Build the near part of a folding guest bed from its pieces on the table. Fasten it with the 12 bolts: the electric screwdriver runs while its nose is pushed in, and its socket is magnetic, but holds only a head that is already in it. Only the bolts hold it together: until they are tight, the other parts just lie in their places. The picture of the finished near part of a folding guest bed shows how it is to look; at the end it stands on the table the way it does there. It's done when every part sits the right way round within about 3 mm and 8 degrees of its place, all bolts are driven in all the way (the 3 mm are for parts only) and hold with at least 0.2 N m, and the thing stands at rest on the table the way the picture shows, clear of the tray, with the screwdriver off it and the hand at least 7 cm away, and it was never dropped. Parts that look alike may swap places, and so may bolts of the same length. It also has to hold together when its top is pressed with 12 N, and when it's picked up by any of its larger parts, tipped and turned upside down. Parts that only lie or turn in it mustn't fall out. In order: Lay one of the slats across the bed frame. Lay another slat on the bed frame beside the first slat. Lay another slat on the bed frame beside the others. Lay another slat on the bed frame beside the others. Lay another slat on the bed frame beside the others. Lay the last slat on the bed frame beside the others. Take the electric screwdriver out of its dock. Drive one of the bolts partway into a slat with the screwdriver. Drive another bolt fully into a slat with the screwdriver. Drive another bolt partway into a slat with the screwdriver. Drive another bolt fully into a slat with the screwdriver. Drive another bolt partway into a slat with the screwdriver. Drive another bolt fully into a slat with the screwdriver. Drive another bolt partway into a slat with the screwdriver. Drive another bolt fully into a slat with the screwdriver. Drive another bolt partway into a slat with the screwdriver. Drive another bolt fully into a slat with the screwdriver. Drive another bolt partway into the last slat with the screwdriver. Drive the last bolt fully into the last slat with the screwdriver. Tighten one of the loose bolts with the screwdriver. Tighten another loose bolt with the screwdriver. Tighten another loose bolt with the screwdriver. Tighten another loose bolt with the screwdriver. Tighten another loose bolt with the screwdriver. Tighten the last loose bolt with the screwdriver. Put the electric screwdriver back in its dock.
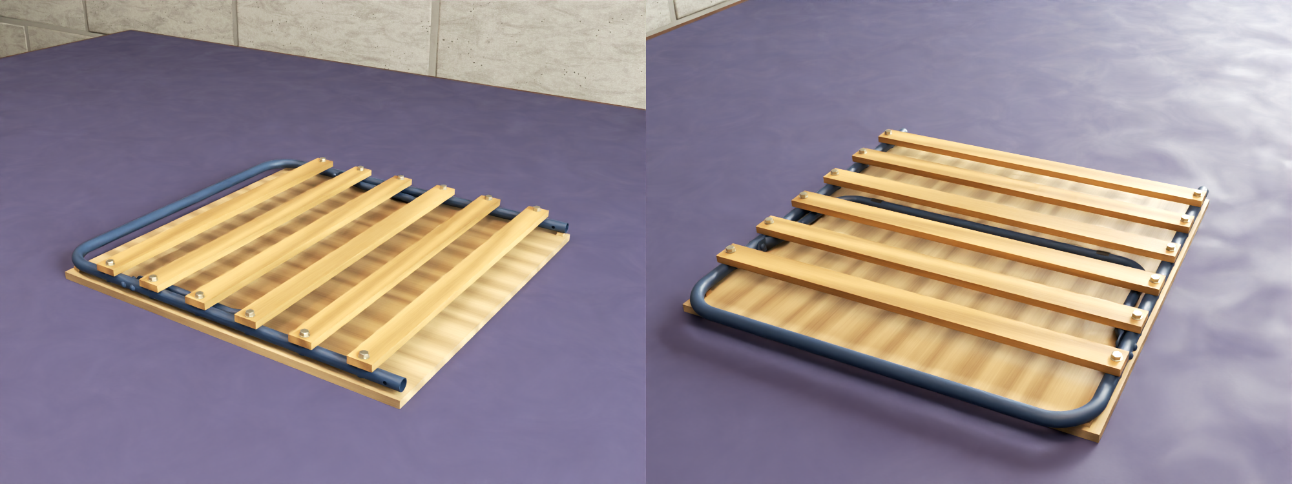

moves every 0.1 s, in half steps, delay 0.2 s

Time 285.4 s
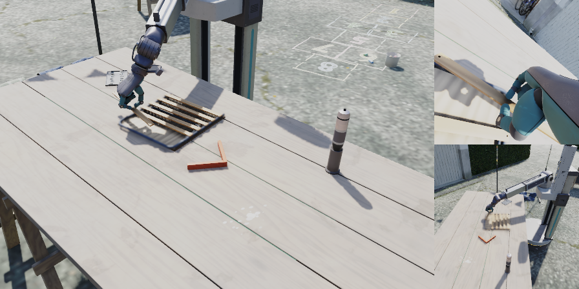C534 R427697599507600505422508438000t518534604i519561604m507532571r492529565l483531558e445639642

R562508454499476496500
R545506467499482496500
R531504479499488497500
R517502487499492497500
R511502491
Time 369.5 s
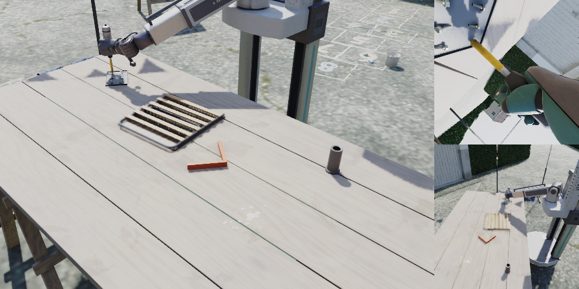C534 R378684728492512599403523489000t536565602i519531575m506529575r492525573l479529574e431659691

R506500496503536499500l503499474
R506500496500534500500l503499473
R503500497500532500500
R503500497500528500500l504499474
R503500497500524500500i501500482
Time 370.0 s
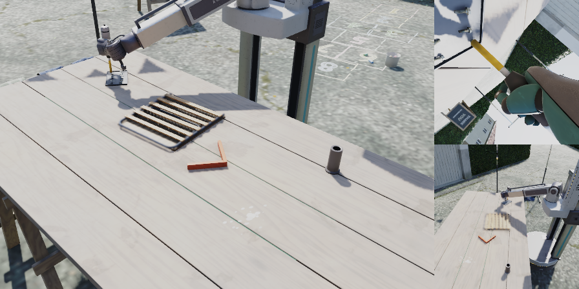C534 R381684727522512597404523519000t536565602i519531575m506529575r491525573l479529574e419659683

R503500497500520500500r500502481l503499473
R499500496500514500500t498505497
R496500494
R498498499r501502481l504499473
R502498505
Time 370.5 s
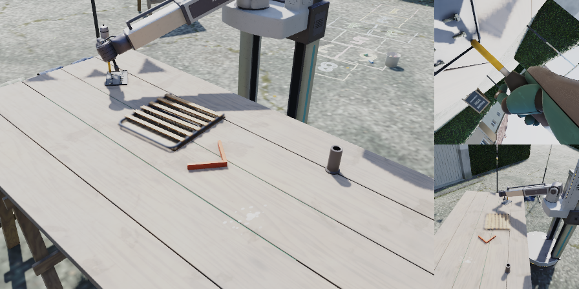C534 R383684726538512592409523535000t536565602i519531575m506529575r491525573l479529574e410660680

hold
R498500499
hold
R499500497
hold
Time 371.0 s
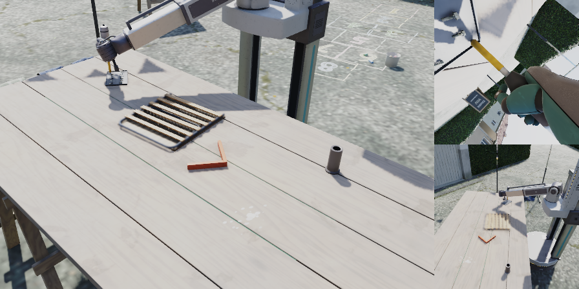C534 R383684726538512592409523535000t536565602i519531575m506529575r492525573l479529574e410660681

hold
Rr500502481
Rl503499474
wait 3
Rl503499473
hold
Rl503499474
hold
Rr499502481
hold
Rl503499473
hold
R500496500
R502488501497502501500r500502481
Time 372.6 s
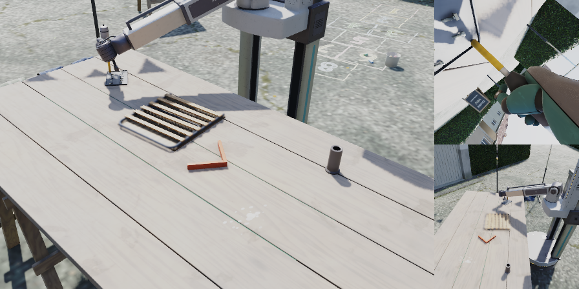C534 R383684726538512592409523535000t536565602i519531575m506529575r491525573l479529574e410660680

R508482503492504506500
R516486510483508513500l504499473
R521492518475514517500
R524496521472516520500
R526500517471516522500r501502481
